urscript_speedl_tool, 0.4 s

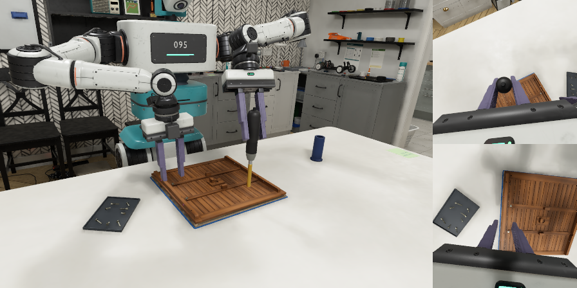R -111 375 753, 6 100 5, 88 -8 46, 40. L 103 237 708, 12 87 -47, -97 1 -24, 34. Base. Camera 457, 1 35 94, 100 -3 0

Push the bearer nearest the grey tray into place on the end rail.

speedl(in_tool([0.002, 0.001, 0.012, 0.16, -0.03, -0.15]), a=5) # right
rq_move(176) # right
speedl(in_tool([-0.001, 0.000, 0.001, 0.00, 0.00, 0.00]), a=5) # left
rq_move(254) # left
set_base([0.000, 0.000, 0.000])
